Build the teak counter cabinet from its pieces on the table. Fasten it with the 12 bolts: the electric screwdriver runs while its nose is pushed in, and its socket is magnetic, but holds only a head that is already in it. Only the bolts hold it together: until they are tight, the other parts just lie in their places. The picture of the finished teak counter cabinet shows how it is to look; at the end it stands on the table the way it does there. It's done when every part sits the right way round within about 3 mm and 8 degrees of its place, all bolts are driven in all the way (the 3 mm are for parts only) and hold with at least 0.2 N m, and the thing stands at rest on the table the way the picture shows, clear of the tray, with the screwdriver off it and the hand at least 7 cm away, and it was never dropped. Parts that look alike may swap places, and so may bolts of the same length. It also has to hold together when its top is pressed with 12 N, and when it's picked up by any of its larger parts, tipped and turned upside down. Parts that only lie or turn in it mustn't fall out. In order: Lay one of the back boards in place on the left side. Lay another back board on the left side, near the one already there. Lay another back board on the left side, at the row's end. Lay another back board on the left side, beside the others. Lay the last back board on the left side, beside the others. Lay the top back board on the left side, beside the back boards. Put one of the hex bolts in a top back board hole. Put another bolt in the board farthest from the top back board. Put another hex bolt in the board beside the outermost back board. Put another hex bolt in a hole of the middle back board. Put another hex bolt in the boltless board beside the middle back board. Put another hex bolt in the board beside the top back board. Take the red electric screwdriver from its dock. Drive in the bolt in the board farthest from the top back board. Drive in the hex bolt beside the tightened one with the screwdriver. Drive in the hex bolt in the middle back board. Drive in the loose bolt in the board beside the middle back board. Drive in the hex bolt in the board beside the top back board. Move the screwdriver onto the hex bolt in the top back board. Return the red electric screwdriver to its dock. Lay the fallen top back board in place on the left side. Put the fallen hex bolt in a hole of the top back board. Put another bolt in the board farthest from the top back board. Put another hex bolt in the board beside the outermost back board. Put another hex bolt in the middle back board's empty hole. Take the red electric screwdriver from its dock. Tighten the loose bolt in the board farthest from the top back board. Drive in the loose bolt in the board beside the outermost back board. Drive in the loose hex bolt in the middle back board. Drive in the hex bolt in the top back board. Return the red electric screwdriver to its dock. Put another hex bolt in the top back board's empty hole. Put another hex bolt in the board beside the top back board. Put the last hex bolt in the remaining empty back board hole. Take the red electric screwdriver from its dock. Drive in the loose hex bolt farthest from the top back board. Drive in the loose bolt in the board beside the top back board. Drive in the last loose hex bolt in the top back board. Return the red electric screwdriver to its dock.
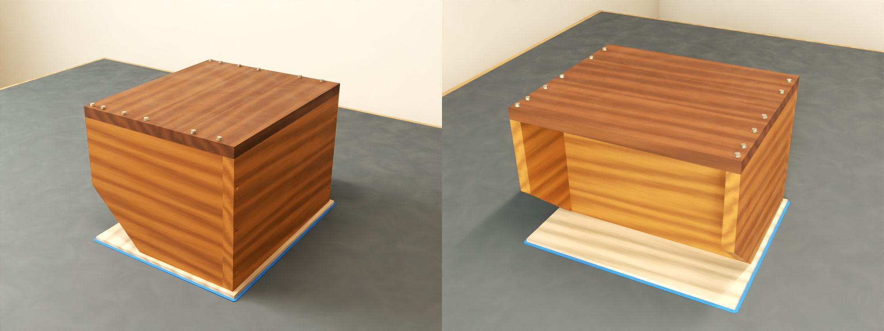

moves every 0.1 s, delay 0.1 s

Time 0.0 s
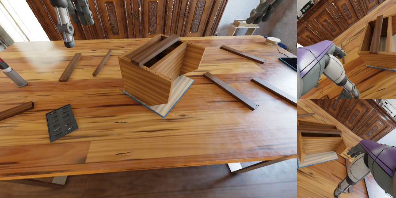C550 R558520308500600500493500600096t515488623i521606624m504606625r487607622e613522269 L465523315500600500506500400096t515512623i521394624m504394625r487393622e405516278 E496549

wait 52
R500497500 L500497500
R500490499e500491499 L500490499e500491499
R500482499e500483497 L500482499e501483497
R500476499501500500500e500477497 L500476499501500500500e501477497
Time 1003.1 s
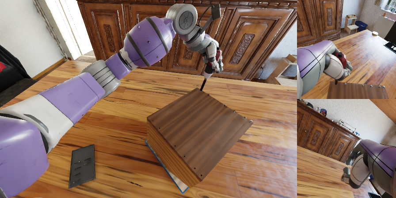C546 R631565289513585552539448576002t518534607i518559608m506543574r490541566e607567177 L563559343546576454440489421000t514459622i523454624m508451623r490457555e464555320 E528546

L500505500
hold
hold
hold
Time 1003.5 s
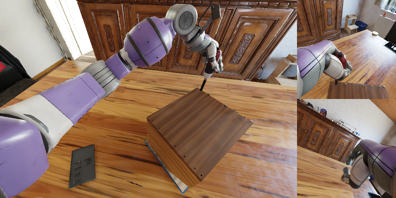C546 R631565289513585552539448576002t518534607i518559608m506543574r490541566e607567177 L563559343546576454440489421000t514459622i523454624m508451623r490457555e464555320 E528546

hold
L500505500
hold
hold
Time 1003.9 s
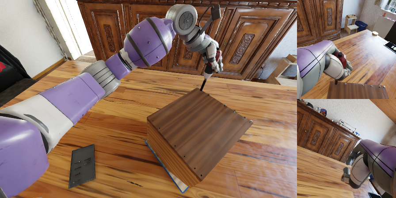C546 R631565289513585552539448576002t518534607i518559608m506543574r490541566e607567177 L563559343546576454440489421000t514459622i523454624m508451623r490457555e464555320 E528546

hold
L500505500
hold
hold
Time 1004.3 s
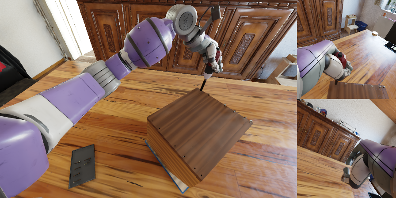C546 R631565289513585552539448576002t518534607i518559608m506543574r490541566e607567177 L563559343546576454440489421000t514459622i523454624m508451623r490457555e464555320 E528546

hold
L500505500
hold
hold
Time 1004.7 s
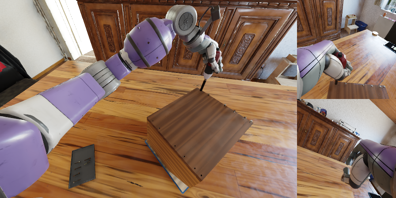C546 R631565289513585552539448576002t518534607i518559608m506543574r490541566e607567177 L563559343546576454440489421000t514459622i523454624m508451623r490457555e464555320 E528546

hold
hold
hold
hold
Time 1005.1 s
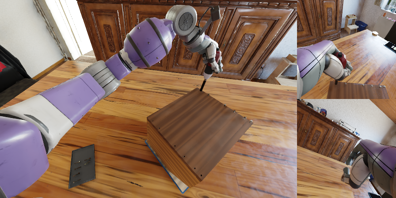C546 R631565289513585552539448576002t518534607i518559608m506543574r490541566e607567177 L563559343546576454440489421000t514459622i523454624m508451623r490457555e464555320 E528546

hold
hold
Lt504473487
hold
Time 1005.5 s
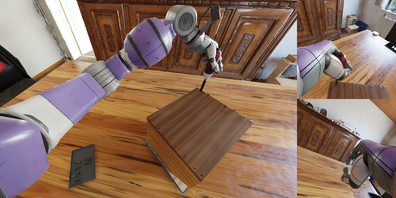C546 R631565289513585552539448576002t518534607i518559608m506543574r490541566e607567177 L563559343547576455440489420000t515458622i523453624m508451623r490457556e464555320 E528546

hold
hold
hold
L500505500
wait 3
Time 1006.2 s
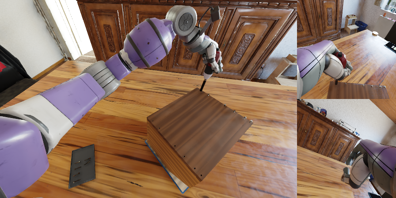C546 R631565289513585552539448576002t518534607i518559608m506543574r490541566e607567177 L563560343546576454440489421000t515458622i523453624m508451623r490457556e464556320 E528546

hold
L500505499
Lt504474487
hold
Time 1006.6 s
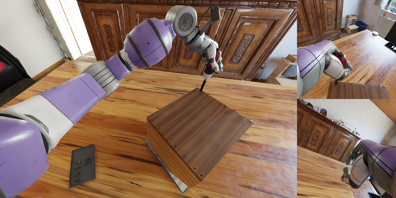C546 R631565289513585552539448576002t518534607i518559608m506543574r490541566e607567177 L563560343546576455440489421000t515458622i523453624m508451623r490457555e464556320 E528546

L500505500
hold
hold
hold
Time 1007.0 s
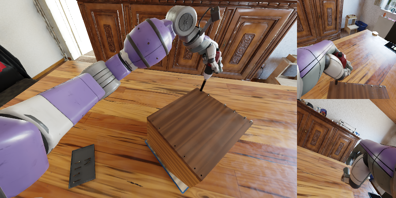C546 R631565289513585552539448576002t518534607i518559608m506543574r490541566e607567178 L563560343546576455440489421000t514458622i523453624m508451623r490457555e464556320 E528546

hold
hold
L500504500
L500502500
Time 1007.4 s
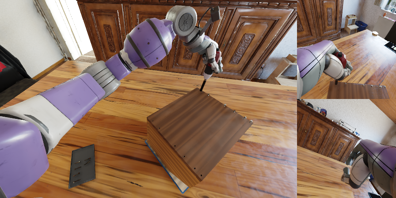C546 R631565289513585552539448576002t518534607i518559608m506543574r490541566e607567177 L563560343546576454440489421000t514458622i523453624m508451623r490457555e464556320 E528546

L500498499
L501493498
L504490494
L508487489
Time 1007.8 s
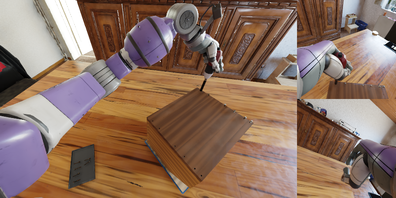C546 R631565289513585552540448576002t518534607i518559608m506543574r490541566e606567177 L564558342546576454440488421000t514458622i523454624m508451623r490456556e464555320 E528546

L510491485m497512493
L511496485
L509499490
L505500495
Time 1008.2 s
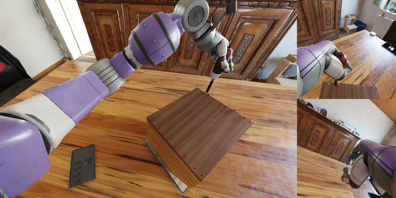C546 R631565289513585552539448576002t518534607i518559608m506543574r490541566e606567177 L568555336546576454440488421000t514458622i523454624m506451623r490456555e468554320 E528546

L501500497
Lm499513492
hold
Lm499513491
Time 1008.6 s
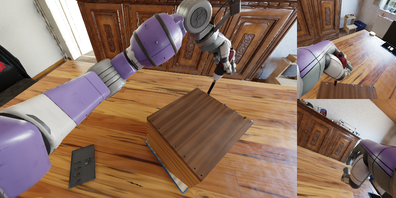C546 R631565289513585552539448576002t518534607i518559608m506543574r490541566e607567177 L569555335546576454440488421000t514458622i523454624m506451623r490456555e469554320 E528546

hold
hold
Lt505474488
E494498
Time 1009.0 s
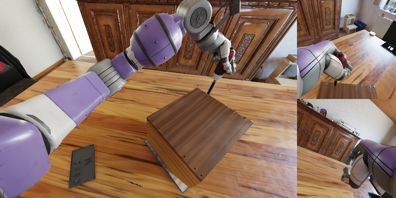C546 R631565289513585552540448576002t518534607i518559608m506543574r490541566e606567177 L569555335546576454440488421000t514458622i523454624m506451623r490456555e469554320 E528546

E473493
Lm499514491 E442486
E413479
Lm499514490 E400476
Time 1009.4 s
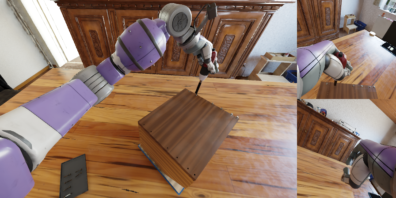C544 R621566307505585553528448581002t518534607i518559608m506543574r490541566e613568193 L553556344552576461452488413000t514458622i523454624m506451623r490456555e456555314 E519544

E410478
E439485
hold
hold
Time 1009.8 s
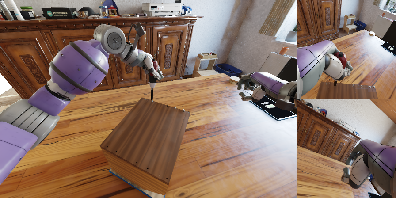C539 R585568343486585551498448585002t518534607i518559608m506543574r490541566e618570234 L509558354563576482486488402000t514458622i523454624m506451623r490456555e428557292 E499539

hold
hold
Lm499515489
Li494518491
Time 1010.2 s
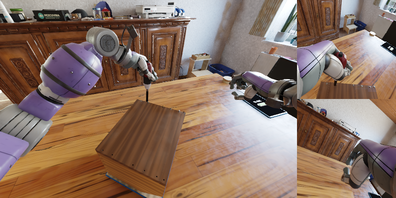C539 R583568345485585551496448585002t518534607i518559608m506543574r490541566e618570236 L506558354563576483488488401000t514458622i523454624m506451623r490456555e427557290 E497538

hold
hold
hold
Lt504475488
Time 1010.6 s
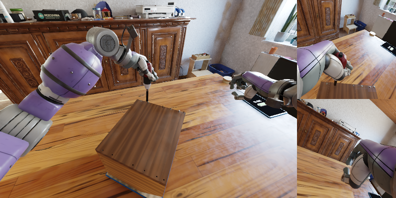C539 R583568345485585551496448585002t518534607i518559608m506543574r490541566e618570237 L506558354563576483488488401000t514458622i524452625m506451623r490456555e427557290 E497538

Li493520489
hold
hold
Li494516491
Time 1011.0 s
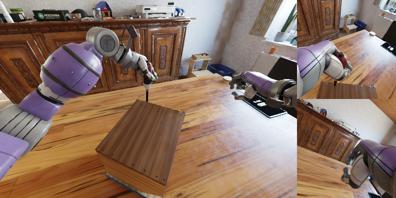C539 R583568345485585551496448585002t518534607i518559608m506543574r490541566e618570237 L506558354563576483488488401000t514459622i523455624m506452623r490456555e427557290 E497538

Lm499515488
hold
Li494516492
hold
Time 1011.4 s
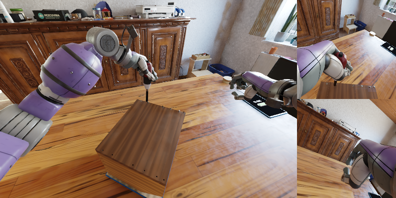C539 R583568345485585551496448585002t518534607i518559608m506543574r490541566e618570237 L506558354563576483488488401000t514459622i523455624m506452622r490456555e427557290 E497538

hold
Lt504475489i493520490
hold
hold
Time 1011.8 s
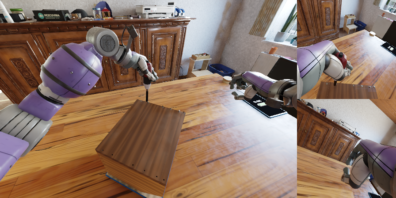C539 R583568345485585551496448585002t518534607i518559608m506543574r490541566e618570237 L506558354563576483488488401000t514459622i524452625m506452622r489456555e427557290 E497538

Lm499515488
hold
hold
hold
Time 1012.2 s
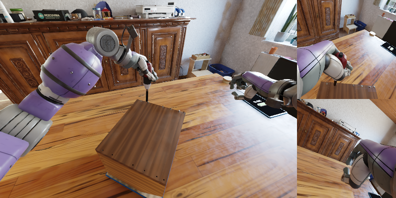C539 R583568345485585551496448585002t518534607i518559608m506543574r490541566e618570237 L506558354563576483488488401000t514459622i523453625m506452622r489456555e427557290 E497538

hold
L500499501500500499500
L501499501501500499500
L501499501501500498500m499516488
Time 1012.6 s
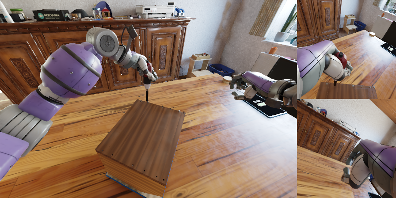C539 R583568345485585551496448585002t518534607i518559608m506543574r490541566e618570237 L506558354564575484488488401000t514459622i523453625m506452622r489456555e427557290 E497538

L501498500
L500499500501500500500
Lm499516487
L500500500500500500500
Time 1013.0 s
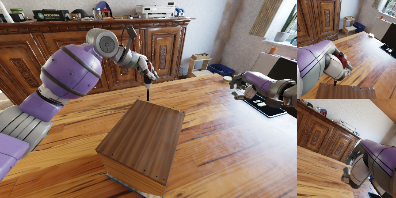C539 R583568345485585551496448585002t518534607i518559608m506543574r490541566e618570237 L506558354565574485488490401000t514459622i523453625m506452622r489456555e427558290 E497538

hold
hold
hold
hold
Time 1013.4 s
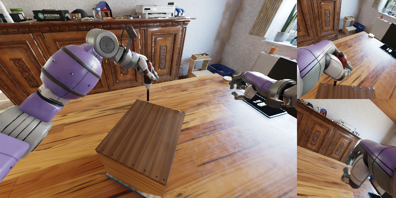C539 R583568345485585551496448585002t518534607i518559608m506543574r490541566e618570237 L506558355565574484488490401000t514459622i523453624m506452622r489456555e427558290 E497538

Li494518490
hold
hold
Li494516491
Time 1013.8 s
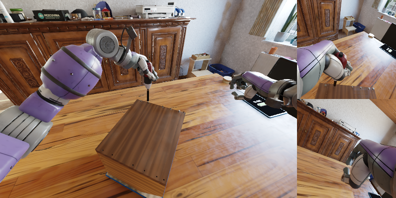C539 R583568345485585551496448585002t518534607i518559608m506543574r490541566e618570237 L506558355565574484488490401000t514459622i523455624m506452622r490456555e427558290 E497538

Lm498517486
hold
Li494515492
hold
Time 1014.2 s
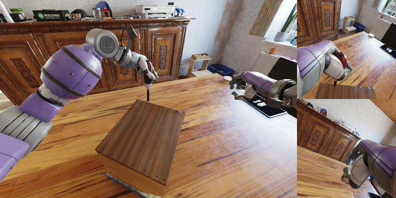C539 R583568345485585551496448585002t518534607i518559608m506543574r490541566e618570237 L506558355565574484488490401000t514459622i523455624m506452622r490456555e427558290 E497538

hold
hold
hold
hold
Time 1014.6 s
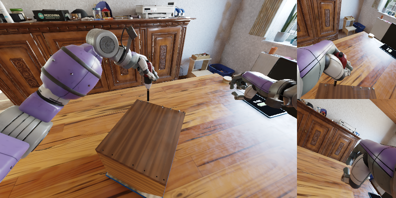C539 R583568345485585551496448585002t518534607i518559608m506543574r490541566e618570237 L506558355565574484488490401000t514459622i523454624m506452622r490456555e427558290 E497538

hold
hold
hold
hold
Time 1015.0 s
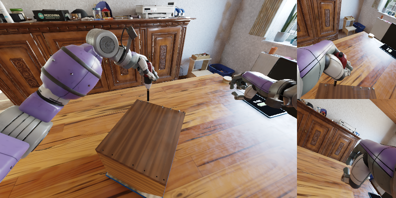C539 R583568345485585551496448585002t518534607i518559608m506543574r490541566e618570237 L506558355565574484488490401000t514459622i523454624m506452622r490456555e427558290 E497538

hold
hold
L500500500
L500502500t505474489
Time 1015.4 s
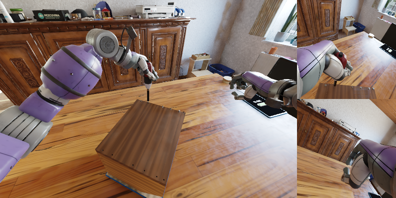C539 R583568345485585551496448585002t518534607i518559608m506543574r490541566e618570237 L506558355565574484488490401000t514459622i523454624m506452622r490456555e427558290 E497538

L500504500
L500505499
L500504499
L500506500t504474488
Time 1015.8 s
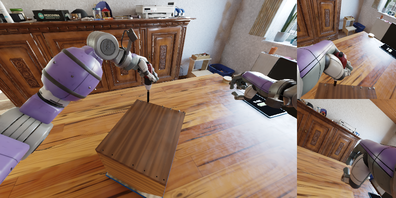C539 R583568345485585551496448585002t518534607i518559608m506543574r490541566e618570237 L507559354565574485488490401000t514459623i523454624m506452622r490456555e427559290 E497538

L500507500
L500507500
hold
hold
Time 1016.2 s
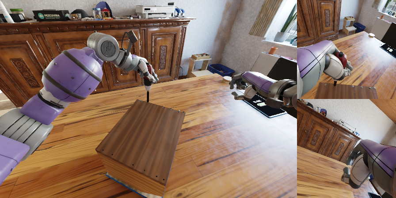C539 R583568345485585551496448585002t518534607i518559608m506543574r490541566e618570237 L506560355565574485488491401000t514459623i523454624m506452622r490456555e427559289 E497538

hold
hold
L500505500
hold
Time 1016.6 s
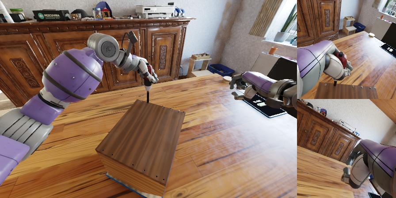C539 R583568345485585551496448585002t518534607i518559608m506543574r490541566e618570237 L506561355565575485488491401000t514459623i523454624m506452622r490456555e427559289 E497538

hold
hold
L501505500
hold
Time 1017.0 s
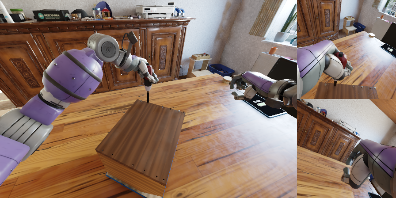C539 R583568345485585551496448585002t518534607i518559608m506543574r490541566e618570237 L506561355565575485488491401000t514459623i523454624m506452622r490456555e427559289 E497538

L500505500
hold
L500505500
hold
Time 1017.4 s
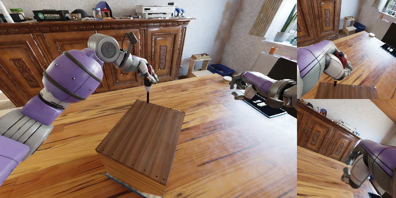C539 R583568345485585551496448585002t518534607i518559608m506543574r490541566e618570237 L506561355565575485488491401000t514459623i523454624m506452622r490456555e427560289 E497538

hold
hold
L500505500
hold
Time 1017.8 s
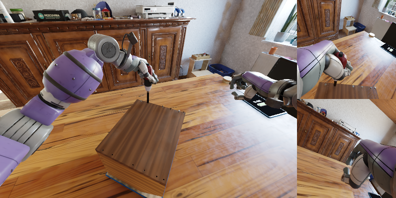C539 R583568345485585551496448585002t518534607i518559608m506543574r490541566e618570237 L506561355565575485488491401000t514459623i523454624m506452622r490456555e427560289 E497538

L500505500
hold
L500505500
hold
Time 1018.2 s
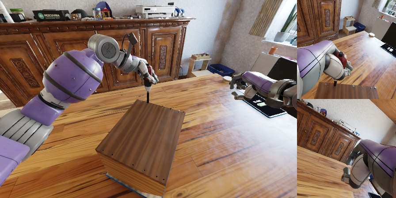C539 R583568345485585551496448585002t518534607i518559608m506543574r490541566e618570237 L506561355565575485488491401000t514459623i523454624m506452622r490456555e427560289 E497538

L500505500
hold
L500505500
hold
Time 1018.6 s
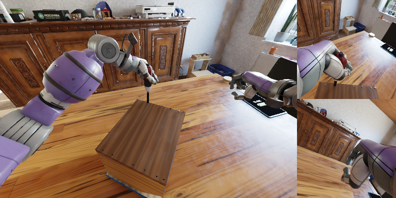C539 R583568345485585551496448585002t518534607i518559608m506543574r490541566e618570237 L506561355565575485488491401000t514459623i523454624m506452622r490456555e427560289 E497538

L500506500
hold
hold
hold
